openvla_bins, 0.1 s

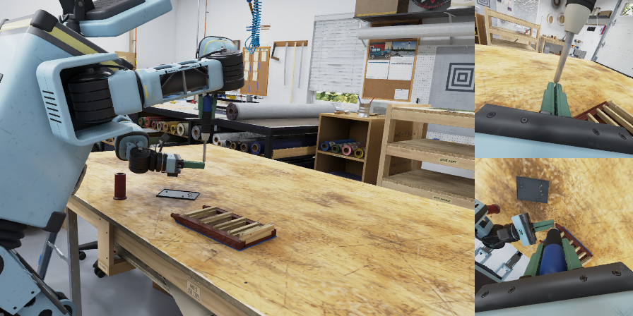R -104 -146 1354, -7 98 19, 97 3 23, 32. L -126 26 1387, 97 9 24, 22 18 -96, 2. Base. Camera 447, 6 -98 -19

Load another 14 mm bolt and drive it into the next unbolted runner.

128 129 128 128 128 128 0 128 128 128 128 128 128 8 128 128 128
